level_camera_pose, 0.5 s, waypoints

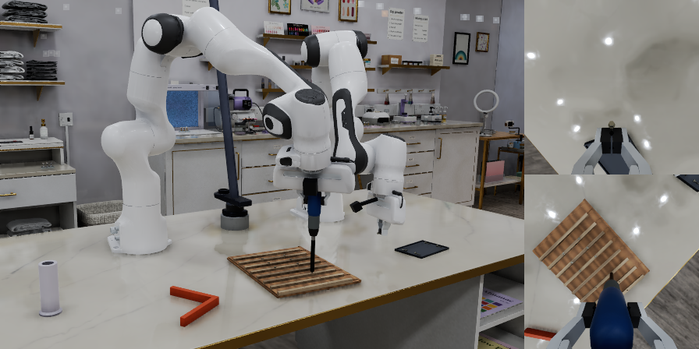R 136 295 1325, 10 93 35, 96 0 -28, 34. L 366 437 1545, -8 99 -11, -20 9 98, 2. Camera 509, 0 17 98, 100 -1 0
R534574581510593535596500472034 L591609636492599489480509598002

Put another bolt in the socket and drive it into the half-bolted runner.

R534574581510593534596500472000 L557604636477593470430506571003
